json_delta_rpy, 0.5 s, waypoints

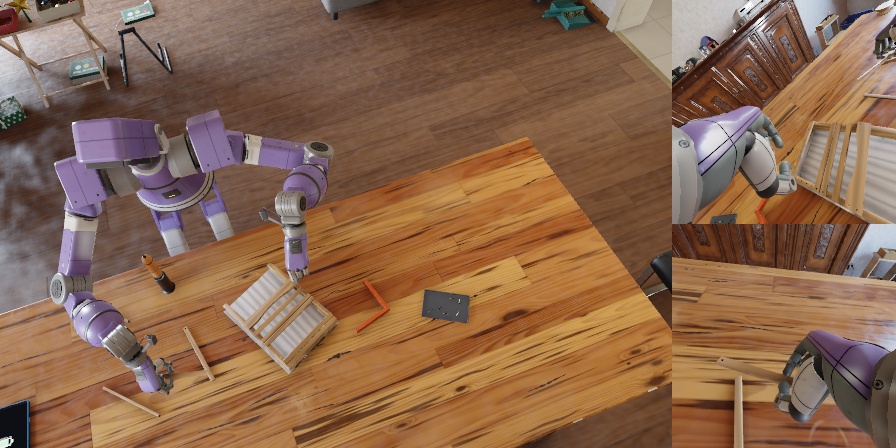R 585 -142 853, -19 43 -88, 90 -28 -33, 3, tips 17 34 106, 18 58 108, 7 45 63, -10 43 56. L 482 299 1023, 0 0 -100, -97 26 0, 12, tips 17 -28 106, 18 -67 108, 6 -43 74, -10 -40 66. Base. Camera 1224 259 2397, -52 12 -84, 34 94 -7

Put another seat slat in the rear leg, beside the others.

{"right": {"position": {"x": -10.7, "y": 88.8, "z": 20.0}, "rotation": {"roll": 4.6, "pitch": 3.3, "yaw": 19.8}, "grip": 0.00, "thumb": {"thumb_x": 0.0, "thumb_y": 6.9, "thumb_z": -3.9}, "index": {"index_x": 0.9, "index_y": -6.3, "index_z": -4.0}, "middle": {"middle_x": 0.0, "middle_y": -1.3, "middle_z": 1.1}, "ring": {"ring_x": -0.2, "ring_y": -0.5, "ring_z": -0.1}}, "left": {"rotation": {"roll": -0.1, "pitch": 0.0, "yaw": 0.0}, "thumb": {"thumb_x": 0.0, "thumb_y": -0.1, "thumb_z": 0.0}, "index": {"index_x": -0.3, "index_y": -0.5, "index_z": -0.2}, "middle": {"middle_x": 0.0, "middle_y": -0.8, "middle_z": 0.7}, "ring": {"ring_x": 0.0, "ring_y": 0.0, "ring_z": 0.1}}, "base": {"forward": -0.1, "left": -0.2, "turn_left": 0.0}}
